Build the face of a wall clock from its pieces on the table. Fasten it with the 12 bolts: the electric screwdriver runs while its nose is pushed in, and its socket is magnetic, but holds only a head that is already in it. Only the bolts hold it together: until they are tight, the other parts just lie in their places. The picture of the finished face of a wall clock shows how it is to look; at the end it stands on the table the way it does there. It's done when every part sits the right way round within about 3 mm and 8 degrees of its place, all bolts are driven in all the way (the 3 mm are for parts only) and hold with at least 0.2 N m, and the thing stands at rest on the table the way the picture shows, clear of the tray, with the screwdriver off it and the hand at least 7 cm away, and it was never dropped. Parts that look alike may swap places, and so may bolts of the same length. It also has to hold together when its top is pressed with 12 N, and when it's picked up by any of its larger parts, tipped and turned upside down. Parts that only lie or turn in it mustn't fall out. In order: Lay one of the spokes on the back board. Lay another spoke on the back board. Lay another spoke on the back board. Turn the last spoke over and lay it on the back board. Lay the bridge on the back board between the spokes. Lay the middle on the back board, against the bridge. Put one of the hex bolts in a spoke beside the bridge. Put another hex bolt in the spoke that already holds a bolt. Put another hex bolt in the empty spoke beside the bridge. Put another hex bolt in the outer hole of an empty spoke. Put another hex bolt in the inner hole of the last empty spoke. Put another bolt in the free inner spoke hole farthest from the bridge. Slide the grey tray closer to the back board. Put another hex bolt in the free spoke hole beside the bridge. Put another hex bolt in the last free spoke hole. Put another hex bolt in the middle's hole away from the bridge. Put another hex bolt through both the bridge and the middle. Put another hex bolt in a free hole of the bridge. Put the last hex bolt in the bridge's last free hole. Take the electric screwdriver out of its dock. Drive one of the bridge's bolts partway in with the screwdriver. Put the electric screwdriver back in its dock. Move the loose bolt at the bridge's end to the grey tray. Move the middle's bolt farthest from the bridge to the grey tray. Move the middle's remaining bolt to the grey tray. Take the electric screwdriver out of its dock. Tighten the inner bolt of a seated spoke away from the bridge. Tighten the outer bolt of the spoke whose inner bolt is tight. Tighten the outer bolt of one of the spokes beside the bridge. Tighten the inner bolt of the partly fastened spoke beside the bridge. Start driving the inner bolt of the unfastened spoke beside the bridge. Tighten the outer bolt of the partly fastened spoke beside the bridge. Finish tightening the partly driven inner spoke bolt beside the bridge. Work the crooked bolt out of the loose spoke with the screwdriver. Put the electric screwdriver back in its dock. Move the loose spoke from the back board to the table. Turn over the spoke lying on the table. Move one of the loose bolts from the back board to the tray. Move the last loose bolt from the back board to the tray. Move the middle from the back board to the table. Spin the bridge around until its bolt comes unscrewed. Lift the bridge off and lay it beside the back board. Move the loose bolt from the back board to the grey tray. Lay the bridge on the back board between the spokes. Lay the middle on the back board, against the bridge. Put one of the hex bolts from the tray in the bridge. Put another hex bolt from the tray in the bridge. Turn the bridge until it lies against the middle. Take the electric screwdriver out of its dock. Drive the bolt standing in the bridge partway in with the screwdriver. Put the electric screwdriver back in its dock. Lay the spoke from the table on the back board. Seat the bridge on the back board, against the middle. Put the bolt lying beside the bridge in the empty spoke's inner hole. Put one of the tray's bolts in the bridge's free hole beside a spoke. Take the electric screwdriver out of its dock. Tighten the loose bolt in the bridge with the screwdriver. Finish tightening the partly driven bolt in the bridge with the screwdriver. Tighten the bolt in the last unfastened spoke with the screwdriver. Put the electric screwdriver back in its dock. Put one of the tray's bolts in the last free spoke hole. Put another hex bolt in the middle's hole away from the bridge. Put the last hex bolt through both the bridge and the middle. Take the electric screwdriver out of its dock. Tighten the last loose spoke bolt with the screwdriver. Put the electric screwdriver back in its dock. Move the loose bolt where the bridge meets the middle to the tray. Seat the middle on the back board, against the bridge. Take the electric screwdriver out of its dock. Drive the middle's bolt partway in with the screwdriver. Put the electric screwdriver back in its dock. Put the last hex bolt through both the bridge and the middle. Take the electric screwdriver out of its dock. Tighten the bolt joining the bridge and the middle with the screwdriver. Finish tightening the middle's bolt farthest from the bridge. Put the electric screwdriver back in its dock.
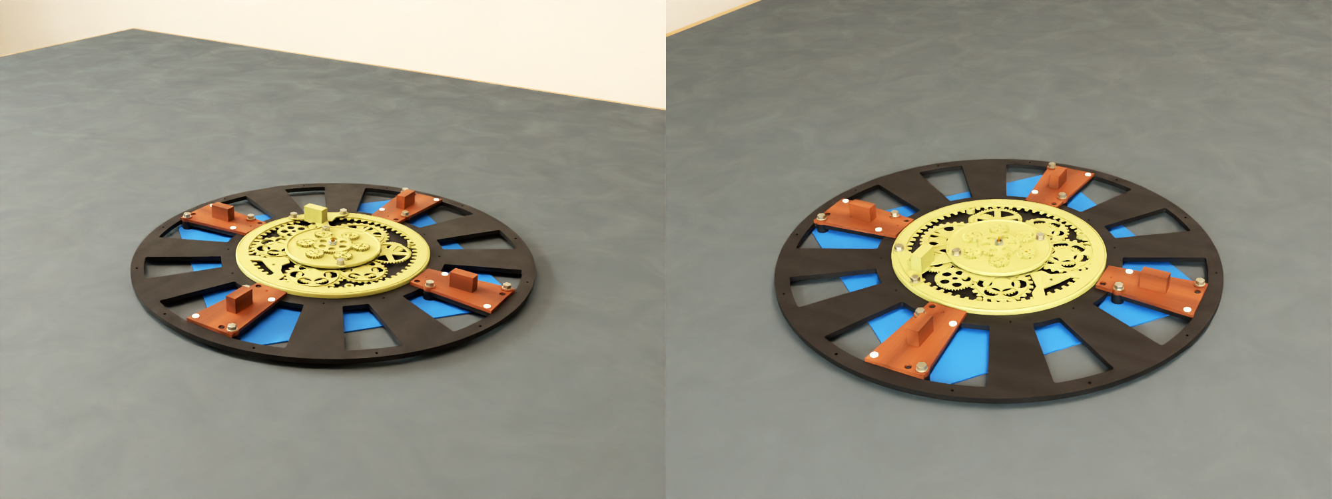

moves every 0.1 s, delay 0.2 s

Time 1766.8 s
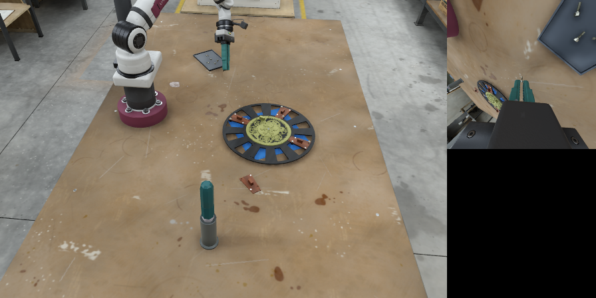C543 R506688563504578438554551567006

R520495443484498477500
R519495444487496477500
R519494444491494477500
R520494446495492478500
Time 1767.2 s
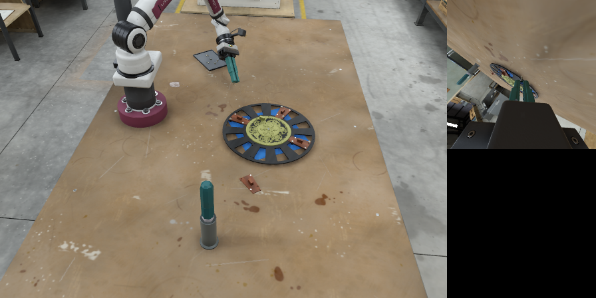C543 R515687539526556421570545555006

R521495448499490480500
R521496450502489482500
R520497454506489484500
R518500458508489486500
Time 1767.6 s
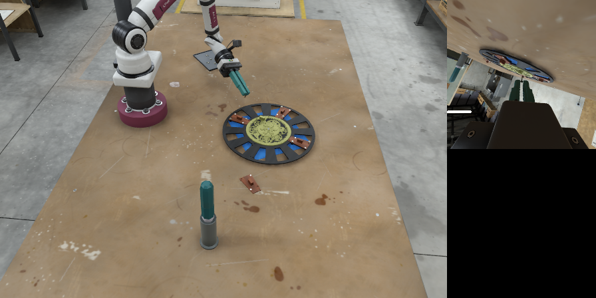C543 R523685519547542423575528560006

R514504465509491489500
R509509476507493493500
R505512486505496496500
R502511494
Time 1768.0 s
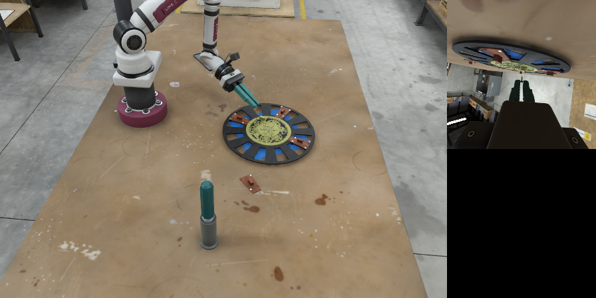C543 R531685501566539436568505574006

R501508498
hold
hold
hold
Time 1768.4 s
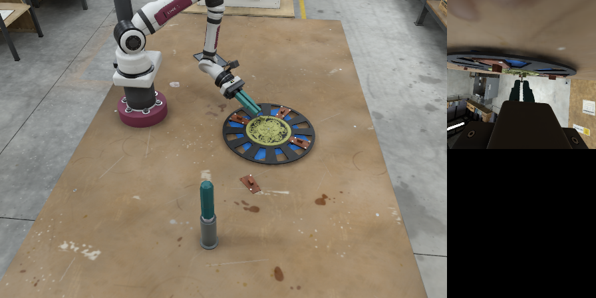C543 R532689498569539439566501575006

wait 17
R500501500
R499504500499499501500
R498507500498499501500
hold
hold
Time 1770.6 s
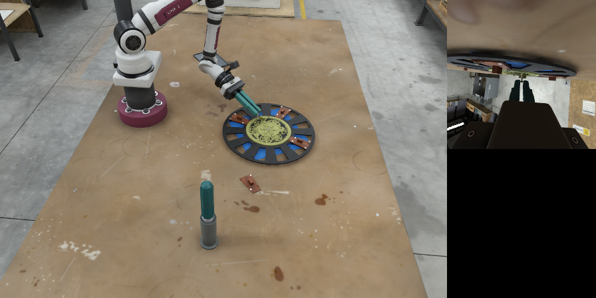C543 R532690498569540439566502576006

R500500500
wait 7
R500502500
R500503500
R500504500
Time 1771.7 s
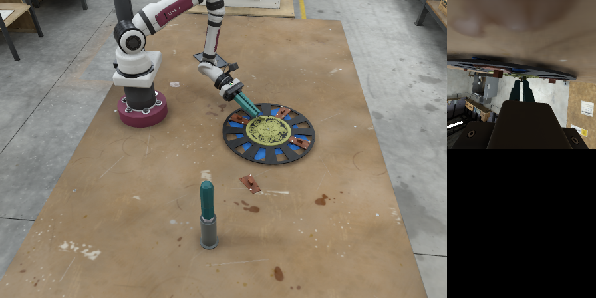C543 R532691498569539439565503576006

R500503500
R500503500
R500503501
hold
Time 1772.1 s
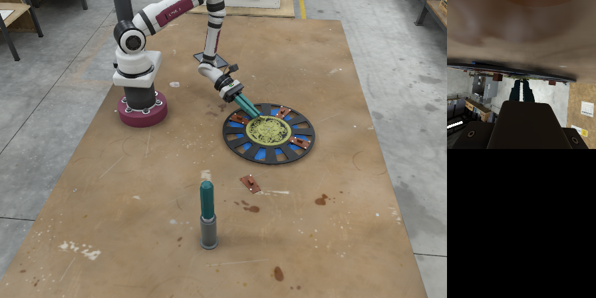C543 R532692498569539439565503576006

R500502500
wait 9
R500502500500500501509
hold
R500501500
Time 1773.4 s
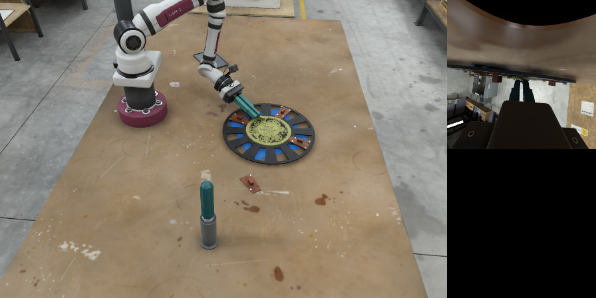C543 R532693498569538439565503576006

hold
R500500500500500500514
R500500500500500500504
R500500500500500500497
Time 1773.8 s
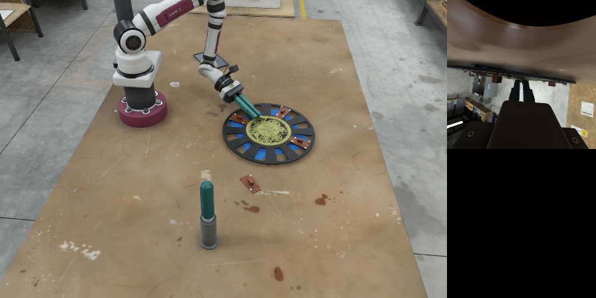C543 R532693498569539439565503576007

hold
hold
R500500500500500500497
hold
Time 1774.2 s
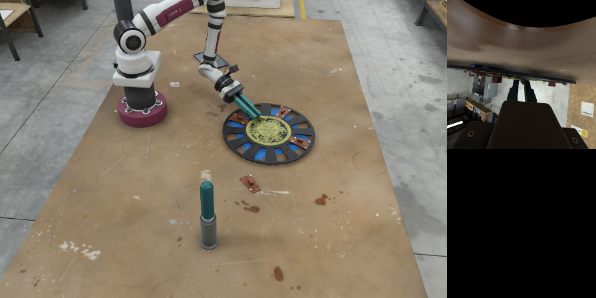C543 R532693498569539439565503576018

hold
R500500500500500500497
R500498500
R500496500
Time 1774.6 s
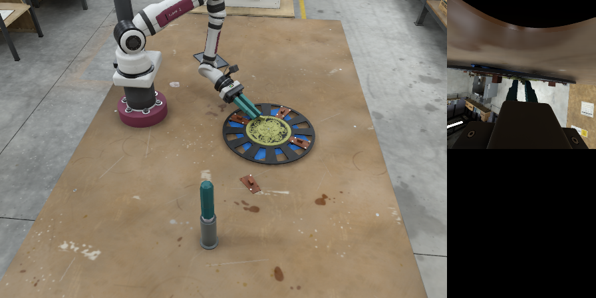C543 R532693498569539439565503576015

R500493500
R500490500
R500490500
R500492500500500500503
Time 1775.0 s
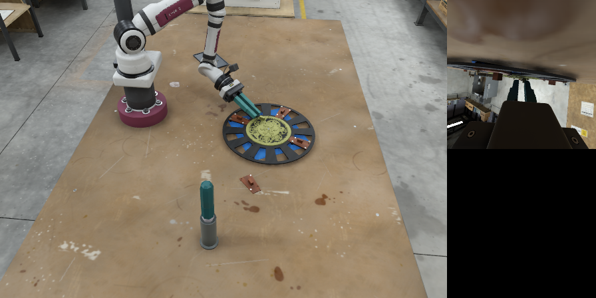C543 R532691498569539439565503576012

R500495500
R500497500500500500515
hold
hold
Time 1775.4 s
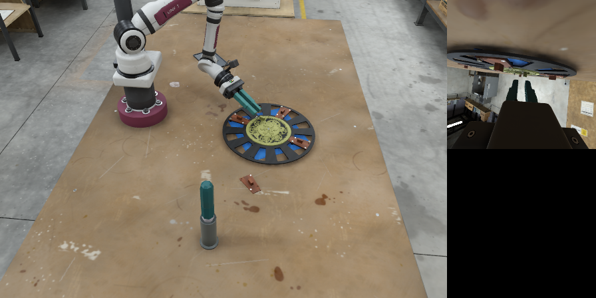C543 R532688498569539439565503576014

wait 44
R500499501
R498497504502502498500
R495495511504504496500
R490495524509509493500
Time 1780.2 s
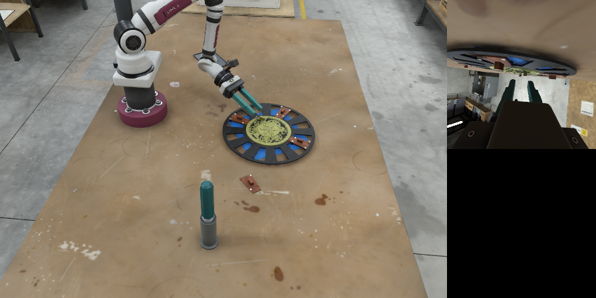C543 R532688498569539439565503576027

R486497535513514489500
R483499544517518486500
R480501549521520485497
R479501552523521485509
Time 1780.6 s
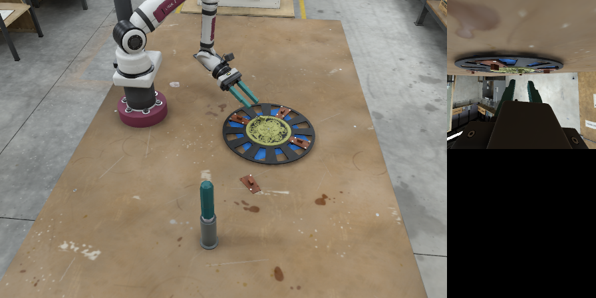C543 R528686507565540436573488567027

R479501554525522486500
R478501555526522486497
R478501554527522487496
R478503555528522488500
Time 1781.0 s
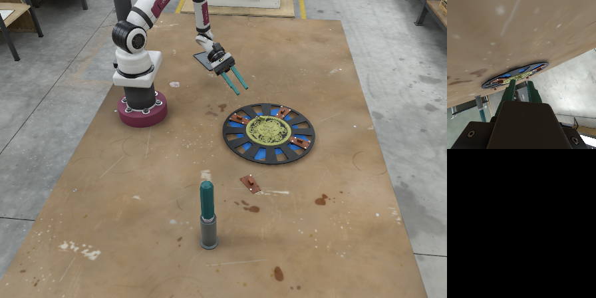C543 R520685525557546432582458539026

R479504557529523489497
R478502558529523490500
R477500558530523491497
R477500558531524493500
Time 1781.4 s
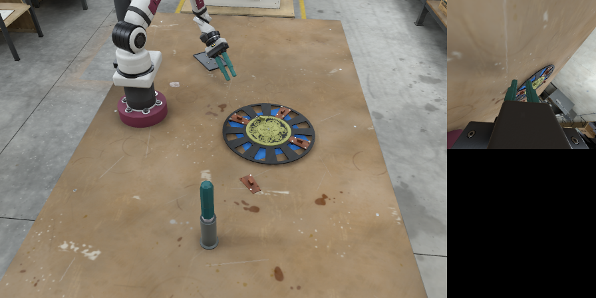C543 R510686551544565438575435486019

R478501559531524495500
R480500559531524496500
R481499560532524498497
R480500559532524501509
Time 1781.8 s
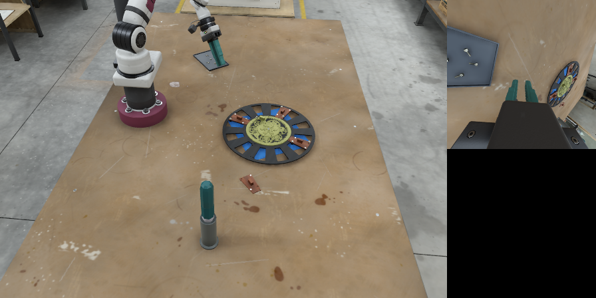C543 R500686574535583456555444438016

R481501556531523503497
R484504550527520504500
R488508539520515504497
R492511523512508503500
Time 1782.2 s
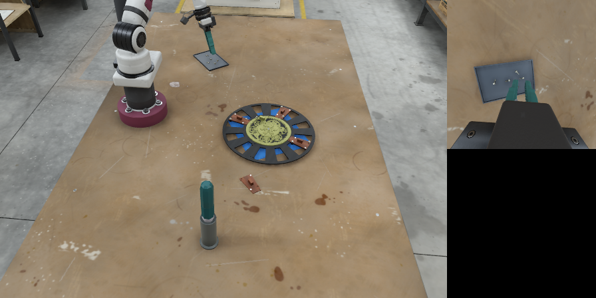C543 R491686597525596485527479406015

R496511509506503501500
R499506502
R500502500
hold
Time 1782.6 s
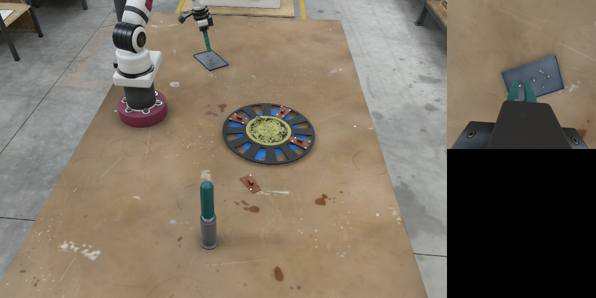C543 R487690608520598500514498401012

hold
R500500500500500500503
hold
hold
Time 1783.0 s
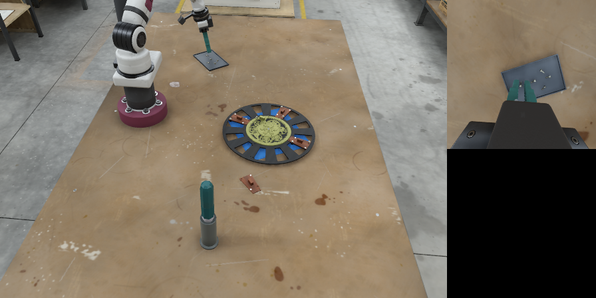C543 R487690608520598501514498401012

R500500500500500500497
hold
hold
hold
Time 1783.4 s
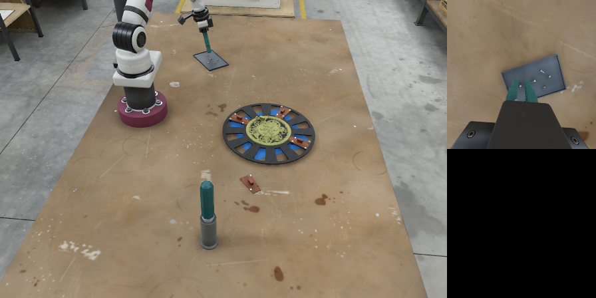C543 R487690608520598501513498401013

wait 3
R500500500500500500503
hold
hold
R500500500500500500497
hold
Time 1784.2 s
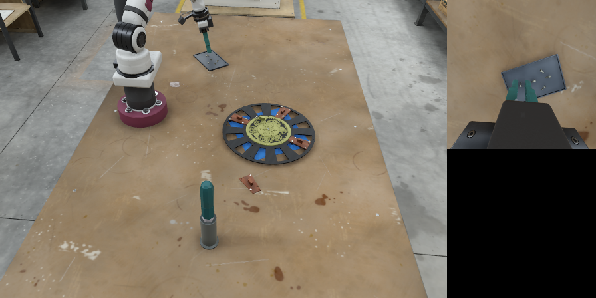C543 R487690608520598501513498401015

hold
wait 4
R500500500500500500503
hold
hold
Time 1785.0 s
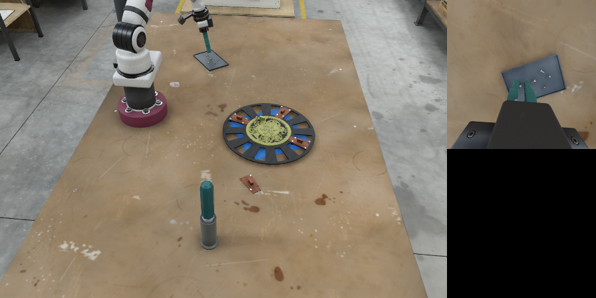C543 R487690608520598501513498401012

R500500500500500500497
R496503500
R490507499501500501500
R488509499
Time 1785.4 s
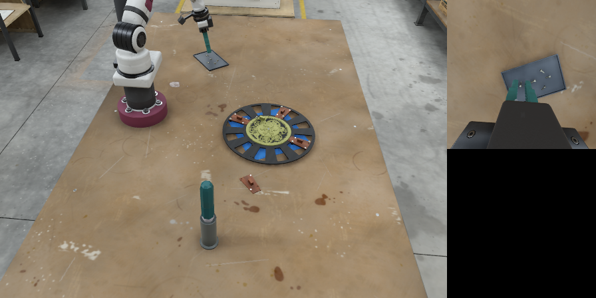C543 R487691608520598501513498401012

R491510499
R495509499
R498507500
R500503500500500500503
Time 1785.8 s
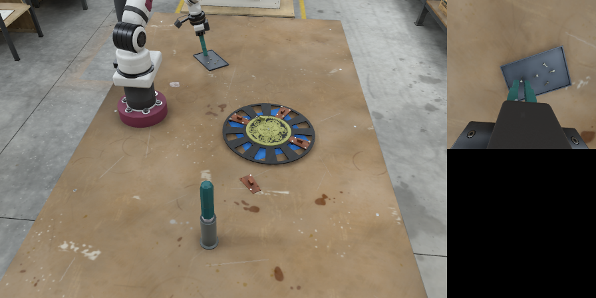C543 R483694607519598502513499401012

hold
R500500500500500500497
hold
hold
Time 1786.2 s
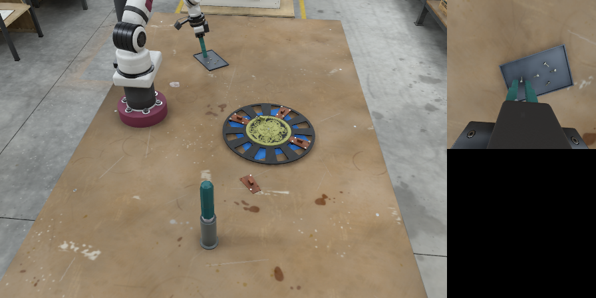C543 R482696607519598502514499401015

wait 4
R500500500500500500503
hold
hold
R500500500500500500497
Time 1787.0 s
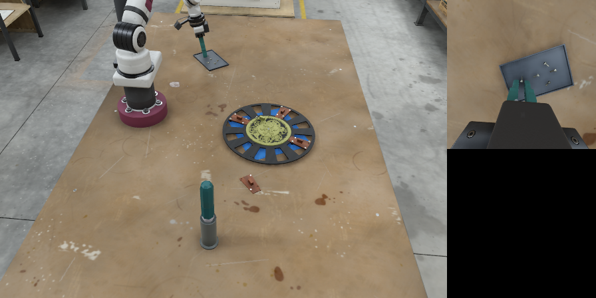C543 R482696607519598502514499401012

R500500500500500500496
R500501500
R500502500
R500502500
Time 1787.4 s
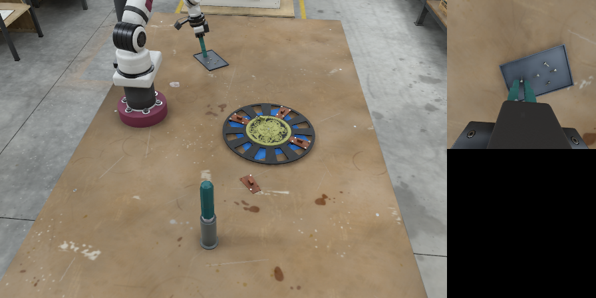C543 R482696607519598502513499401011

R500501500500500500489
R500501500
hold
hold
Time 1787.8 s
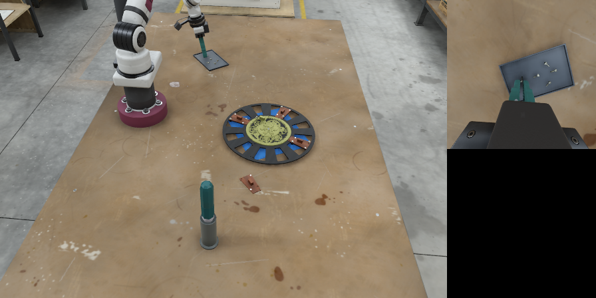C543 R482696607519598502513499401006

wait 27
R500497500
R500491500
R504485493498497499500
R510482482494493499500
R517485469488487498500
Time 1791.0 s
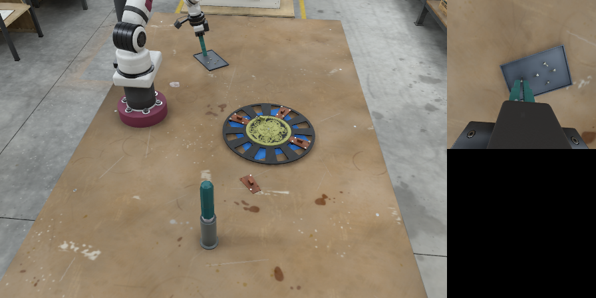C543 R483694607520598502514499401006

R523491457483481498500
R527495450479478498500
R529497447477477499500
R530497445477477500500
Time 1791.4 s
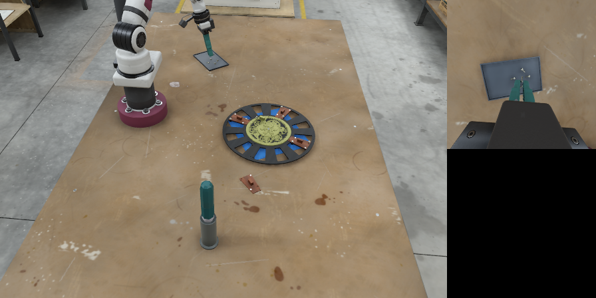C543 R489689596522597492531485406006

R530498445477477502500
R530498444476477503500
R530498444475478504500
R529497444475479506500
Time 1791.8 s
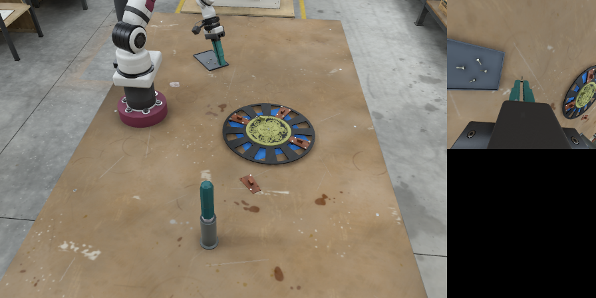C543 R503687572528591469562458434006

R528497445475479507500
R528497445475480508500
R529496445475481509500
R529495446475482510500
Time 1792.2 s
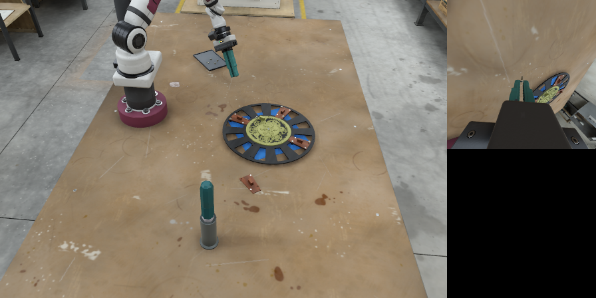C543 R516687549533580449582449473006

R528496446475482511500
R527496447474483513500
R526496447474485514500
R527496448474486514500
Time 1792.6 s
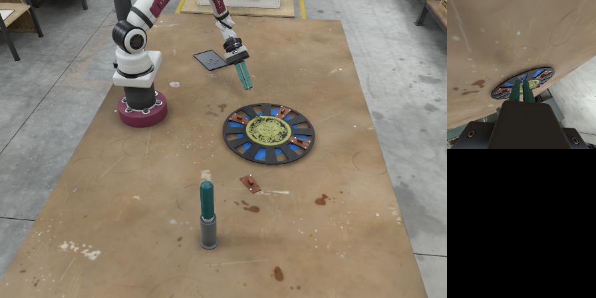C543 R528685527536565433591460511006

R527497448475488514500
R523501458479490512500
R516507470485493509500
R509510483492496505500
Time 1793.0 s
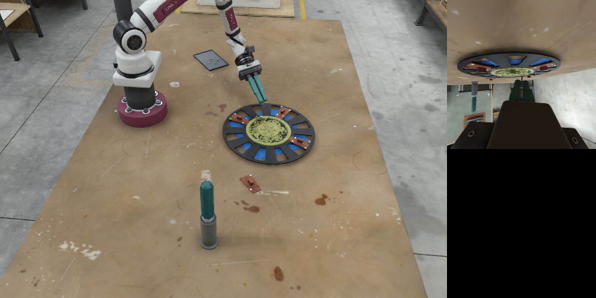C543 R539685506538546420592489537006

R504510493
R501508498499499500500
hold
hold
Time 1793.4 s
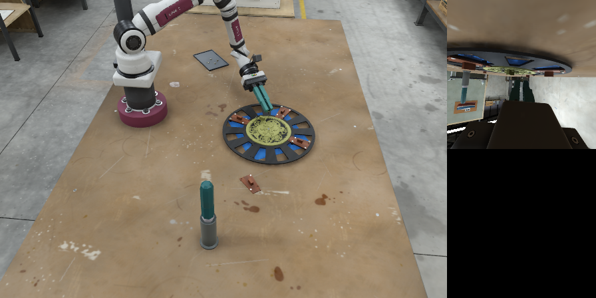C543 R542688500539540417591498542006

hold
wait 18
R500503500499500499500
R500505500499500498500
R500504500
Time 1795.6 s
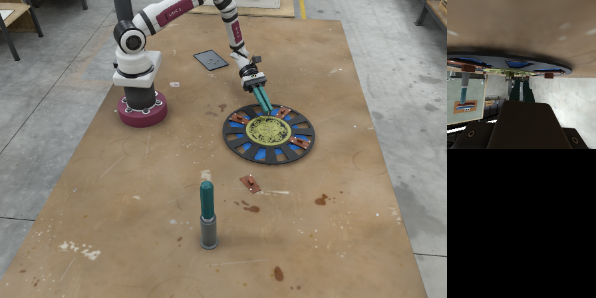C543 R542689500539540417591498542006

hold
hold
hold
hold
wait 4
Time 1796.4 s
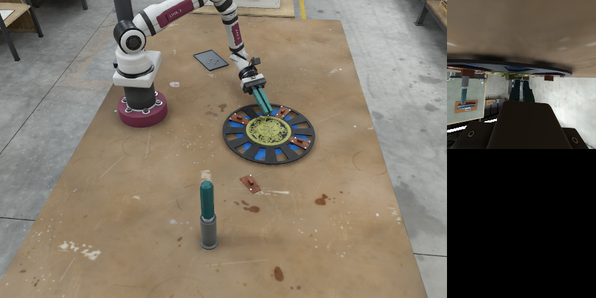C543 R542690500540538417591497542006

R500502500
R500503500
R500504500
R500504500
R500503500
R500502500
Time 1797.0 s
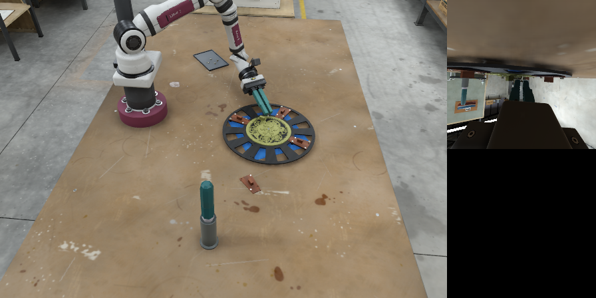C543 R542691500540538417591497542006

hold
R500501500
hold
hold
